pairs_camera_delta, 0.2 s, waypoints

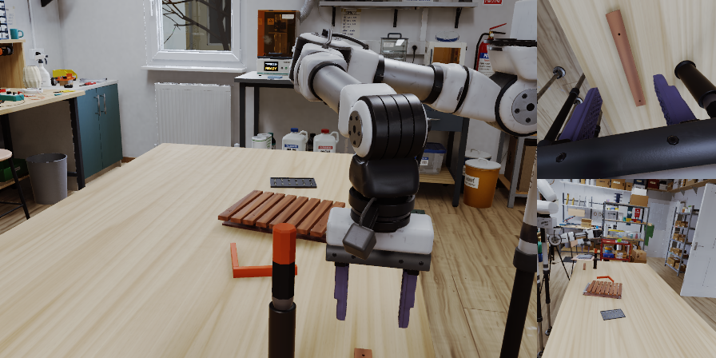R 123 156 596, 1 94 35, -98 -7 20, 60. Base. Camera 494, 1 -96 -29

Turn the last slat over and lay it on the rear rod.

position x=-2 y=+40 z=-7 rotation rx=-0.7 ry=-2.4 rz=-0.6 | base forward=+0 left=+0 turn_left=+0.0
